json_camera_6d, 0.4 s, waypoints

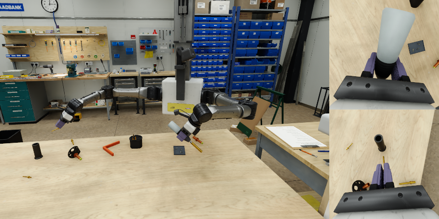R -709 108 1281, -60 79 -11, -51 -27 82, 4. L 92 138 998, -52 71 49, 42 -29 86, 37. Base. Camera 689, -1 -95 -32
{"right": {"position": [-0.709, 0.108, 1.281], "rotation": [-0.617, -0.550, -0.563, -0.506, -0.271, 0.819], "gripper": 0.004}, "left": {"position": [0.092, 0.138, 0.998], "rotation": [-0.748, -0.648, 0.144, 0.416, -0.288, 0.863], "gripper": 0.037}, "base": [0.000, 0.000, 0.000]}

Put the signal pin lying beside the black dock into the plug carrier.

{"right": {"position": [-0.587, 0.092, 1.268], "rotation": [-0.573, -0.235, -0.785, -0.762, -0.198, 0.616], "gripper": 0.000}, "left": {"position": [0.092, 0.137, 0.997], "rotation": [-0.747, -0.649, 0.144, 0.416, -0.288, 0.863], "gripper": 0.000}, "base": [0.000, 0.000, 0.000]}
